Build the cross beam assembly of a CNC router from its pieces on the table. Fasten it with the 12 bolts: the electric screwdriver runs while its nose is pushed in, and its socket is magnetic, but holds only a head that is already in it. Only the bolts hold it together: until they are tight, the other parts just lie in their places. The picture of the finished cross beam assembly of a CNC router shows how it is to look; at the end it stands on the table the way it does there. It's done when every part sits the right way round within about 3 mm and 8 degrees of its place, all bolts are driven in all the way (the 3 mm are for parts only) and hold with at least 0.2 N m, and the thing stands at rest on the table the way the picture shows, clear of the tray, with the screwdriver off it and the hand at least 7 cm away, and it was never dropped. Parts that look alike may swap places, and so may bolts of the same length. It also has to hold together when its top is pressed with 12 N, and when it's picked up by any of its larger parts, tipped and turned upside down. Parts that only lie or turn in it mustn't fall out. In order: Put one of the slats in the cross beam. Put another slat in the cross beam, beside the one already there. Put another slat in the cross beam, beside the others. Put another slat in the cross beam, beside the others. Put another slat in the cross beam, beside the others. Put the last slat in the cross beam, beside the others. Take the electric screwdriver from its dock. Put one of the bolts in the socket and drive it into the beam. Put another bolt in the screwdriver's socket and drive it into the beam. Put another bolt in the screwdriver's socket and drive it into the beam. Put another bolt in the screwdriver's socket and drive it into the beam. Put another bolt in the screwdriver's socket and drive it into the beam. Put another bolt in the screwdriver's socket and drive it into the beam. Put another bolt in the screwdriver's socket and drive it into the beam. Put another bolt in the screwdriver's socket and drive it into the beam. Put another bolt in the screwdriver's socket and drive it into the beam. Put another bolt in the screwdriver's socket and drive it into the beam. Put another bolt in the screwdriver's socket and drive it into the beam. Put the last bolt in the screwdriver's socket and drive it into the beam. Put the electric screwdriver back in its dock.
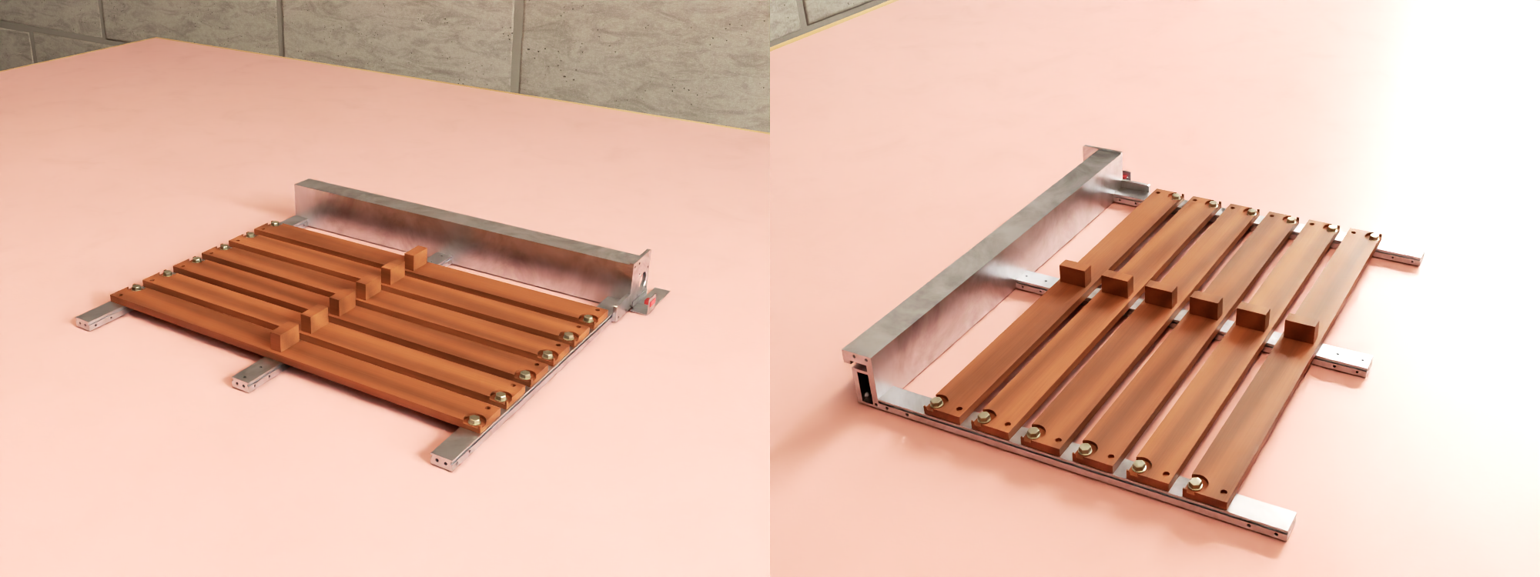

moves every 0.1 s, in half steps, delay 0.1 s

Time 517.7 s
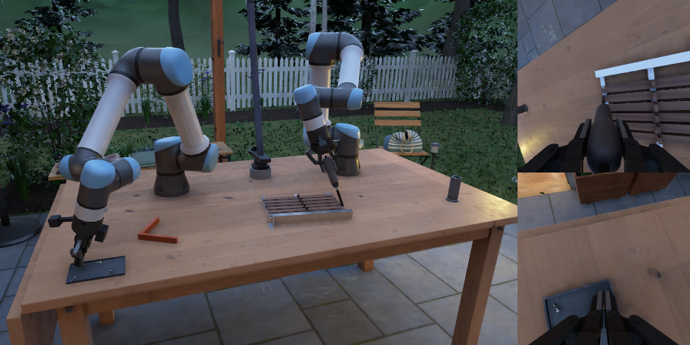C519 R377650486466594507495491599001 L567613588536593497407536500034

R498476499
R498486499
R500494500
hold
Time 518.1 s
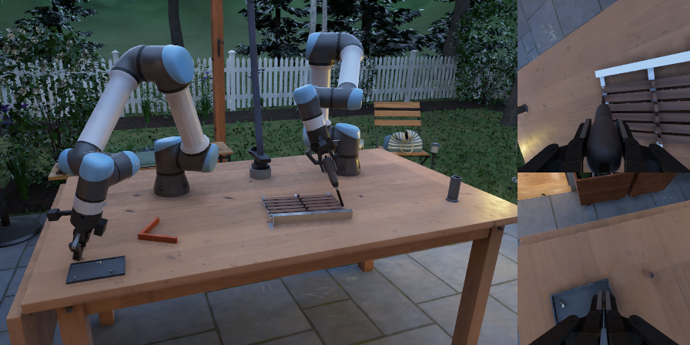C519 R377646486466594507495491599001 L567613588536593497407536500034

R500498500
hold
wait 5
L499498498
R504496501 L499494498
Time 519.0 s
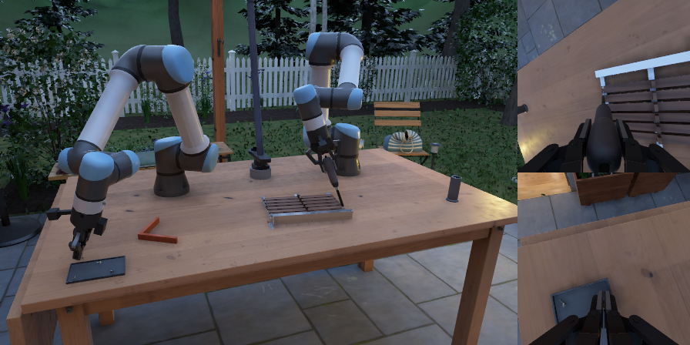C519 R377645486466594507495491599001 L567613588536593497407536500034

R507492504501498498500 L498488499
R518490509500492492500 L493480496
R533492516502486484500 L484476491501500502500
R553492526502478478500 L468476482501500504500
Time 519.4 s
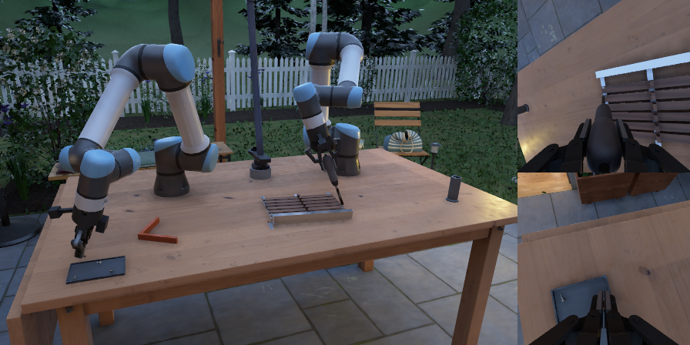C519 R379644487468595506492491599001 L566611588536593497407536500034

R573496536504472470500 L449476475500500506500
R588500542506468466500 L437478467500500506500
R594502543510466463500 L428482463500500508500
R597502545513464462500 L422486459499500510500
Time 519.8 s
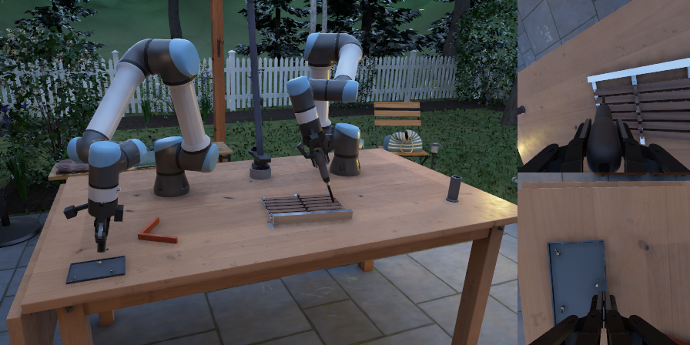C519 R394643494486599504471492595001 L556606582532595497405532500034

R599504545515464461500 L423490457499500510500
R599504547519464462500 L423490455501500511500
R598504549521464464500 L420488452501502513500
R600504551523466465500 L418488452499502512500
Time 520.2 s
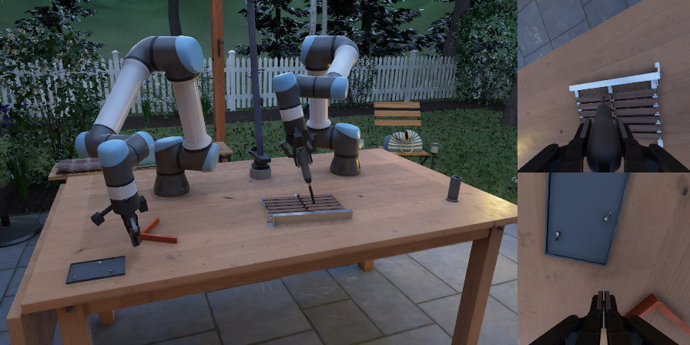C519 R415644504510598514445494583001 L539603573526597498403526500034

R602502552526466468500 L419488456499500510500
R604502553528464468500 L419488456499500510500
R605502553529466471500 L421486455499500510500
R607504554533466472500 L420486454499500512500
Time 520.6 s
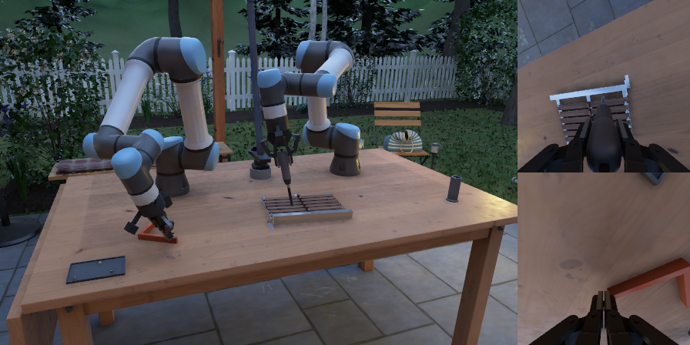C519 R437644515526590535424496565001 L522601563519598497402519500034

R607504549534466476500 L420488454499500512500
R605504549535466479500 L420490454501500513500
R605504553535466481500 L421490455499500510500
R598502549534468483500 L423492455499500510500
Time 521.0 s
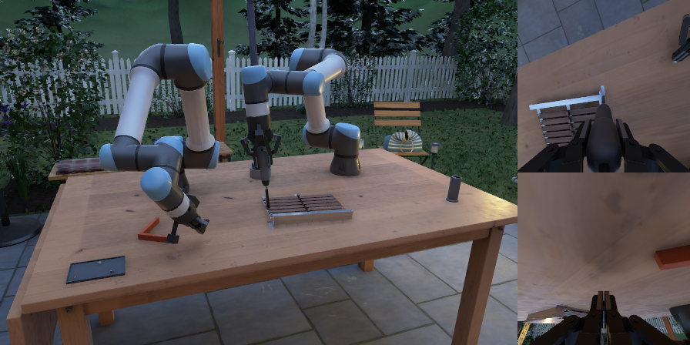C519 R460645526527574562409498542001 L504598554510599497401510500034

R586504541533472487500 L427494458499500510500
R570504532527478491500 L434498462499500510500
R547502524518486495500 L444500469500500508500
R527500514511492497500 L460504478500500506500
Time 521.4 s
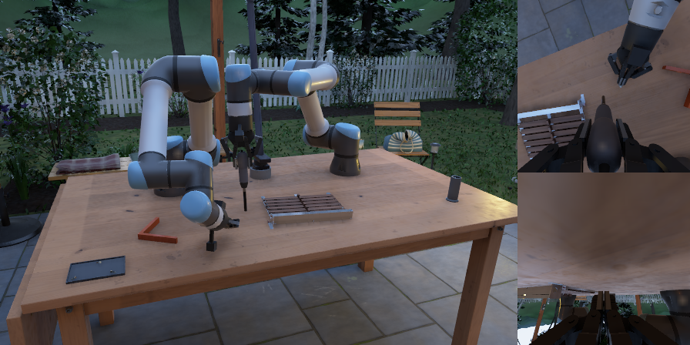C519 R478645535518556581403500522001 L488597545504600497400504500034

R511500505 L479504488
L491502493
R500500500 L496502499
hold
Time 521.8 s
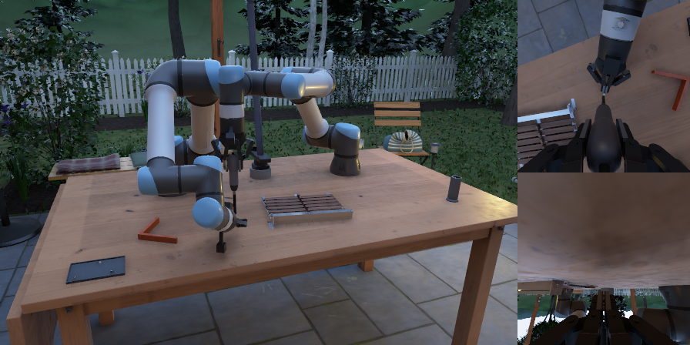C519 R482645537516552584402500519001 L482598541501600497400501500034

hold
hold
L500498500
hold
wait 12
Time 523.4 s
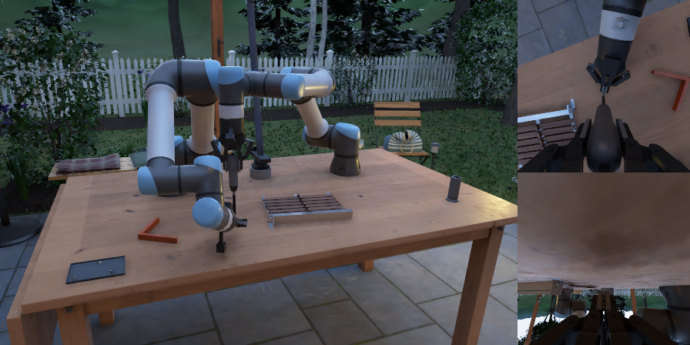C519 R482645537516552584402500519001 L482598541501600497400501500034

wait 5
L501502498499498502500
L501506496499494502500
L503508497500494500500
R501498498 L501506498500494500500
L501506498500494500500
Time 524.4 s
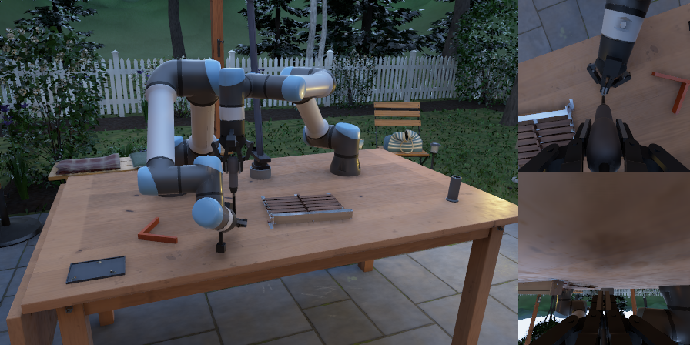C519 R482645537516552584402500519001 L482600541501600497400500497034

L501506498500494500500
L502506499
hold
L502500501
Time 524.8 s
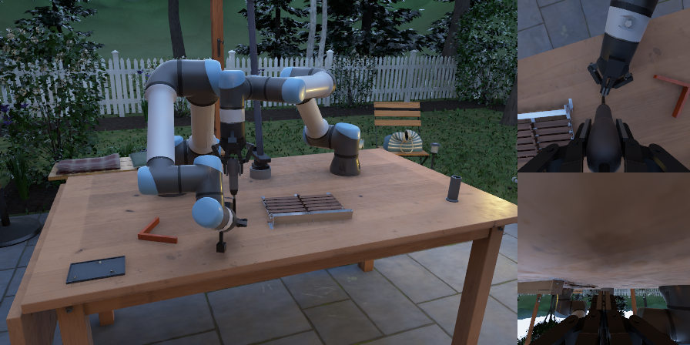C519 R482645537516552584402500519001 L482601541501600497400500493034

L500502500
L500498500
hold
hold
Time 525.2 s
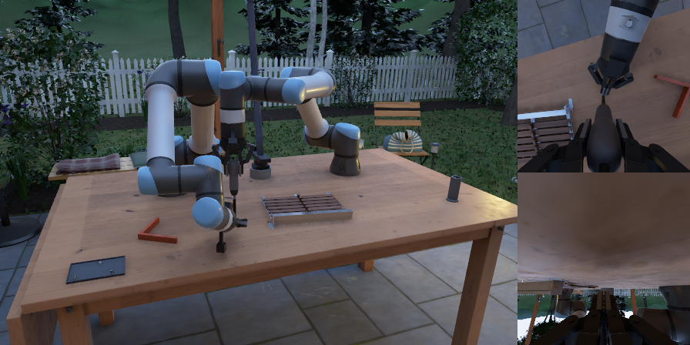C519 R482645537516552584402500519001 L483601541501600497400500493034

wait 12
L498500499
L496502499
L499502498
L501500496
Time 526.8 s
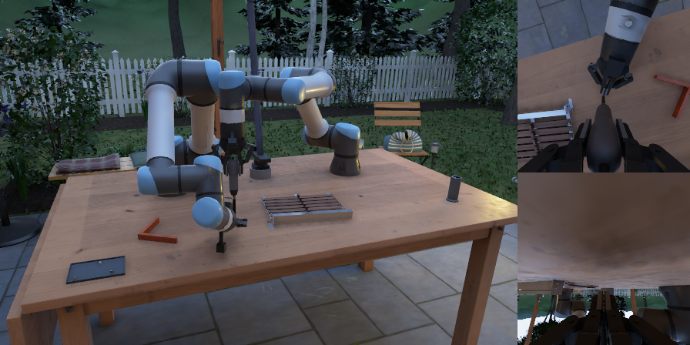C519 R482645537516552584402500519001 L482602540501600497400500493034

L504498499
L504498501
L501498504
L499500504
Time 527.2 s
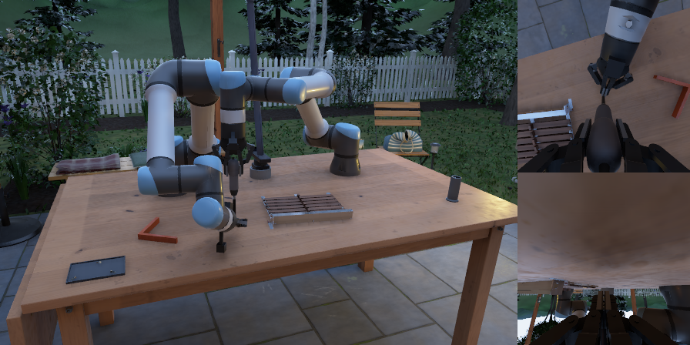C519 R482645537516552584402500519001 L483601540500600497400500493034

L497500503
L496500499
L497500497
L501500496500498500500
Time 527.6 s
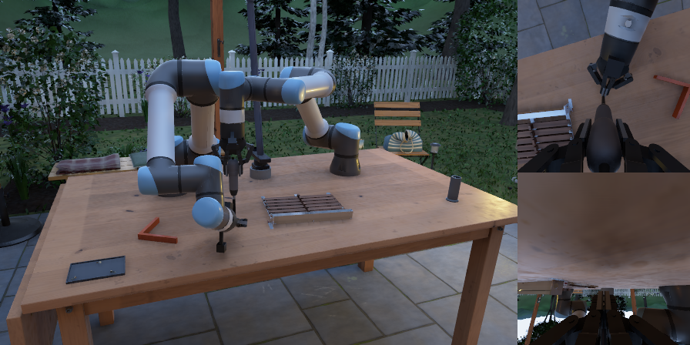C519 R482645537516552584402500519001 L482602541501600497400501493034

L502500499500484500500
L502500501500468500500
L499500502500488500500
L499500502500522500500
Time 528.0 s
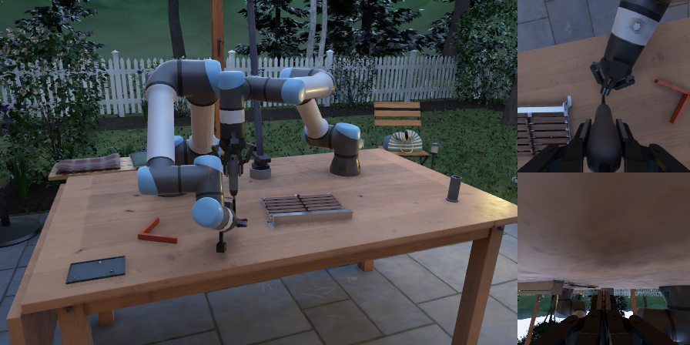C519 R482645537516552584402500519001 L482602540501600497402500481034

L500500500500542500500
L500500500500544500500
L500498500500520500500
L502496501500488500500
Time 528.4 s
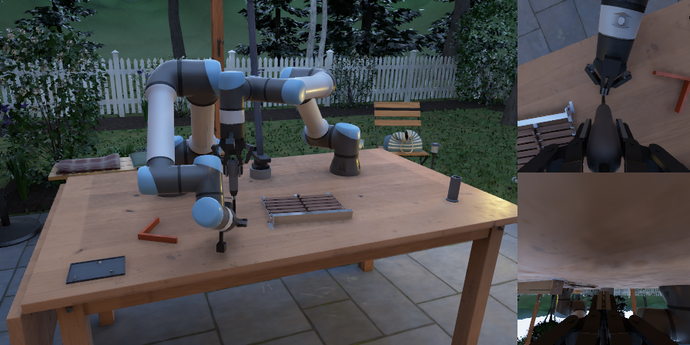C519 R482645537516552584402500519001 L482602540500600497400500505034

L502498501500474500500
L502498501500476500500
L500498500
L498498499501500498500
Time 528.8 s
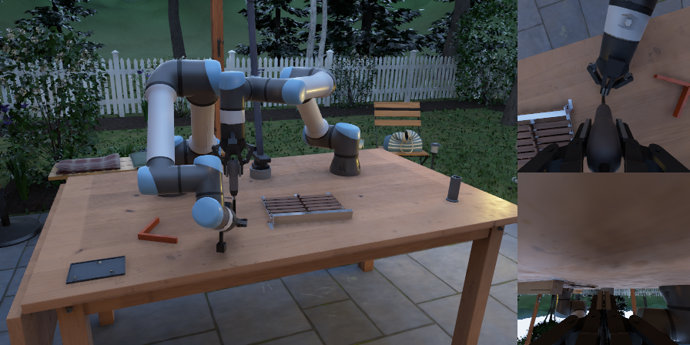C519 R482645537516552584402500519001 L482602540500600497400500492034

L498498501501504498500
L500498500
hold
L500498500
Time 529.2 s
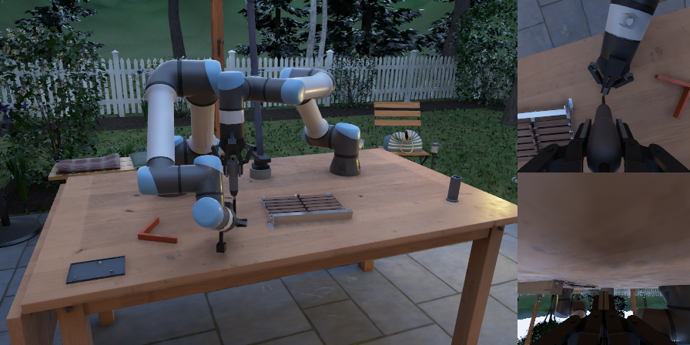C519 R482645537516552584402500519000 L482602541501600498400501493034

hold
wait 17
R500500500500500500514
R500500500500500500511
hold
